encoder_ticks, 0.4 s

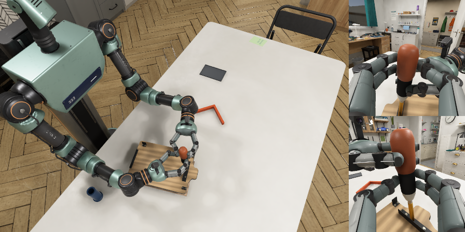R joints 16 -2 89 78 -58 17, 631 -26 211, 55 84 0, 84 -55 1, 23, tips 0 -19 145, 12 20 146, -12 21 146. L joints 24 -6 84 77 -67 20, 631 -19 252, 39 -92 1, -92 -39 0, 26, tips 0 22 144, 12 -21 146, -12 -22 146. Torso joints 671. Base. Camera 832 -345 1088, -32 46 -83, 86 51 -5
2230,2020,3058,2939,1389,2240,23,0,-19,145,12,20,146,-12,21,146,2322,1976,3006,2920,1282,2271,26,0,22,144,12,-21,146,-12,-22,146,671,0,0,2048

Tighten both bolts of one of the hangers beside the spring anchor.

2228,2022,3062,2939,1387,2244,7,0,12,130,12,-5,135,-12,-8,132,2321,1976,3010,2919,1281,2275,12,0,-10,129,12,3,136,-12,4,135,671,0,0,2048
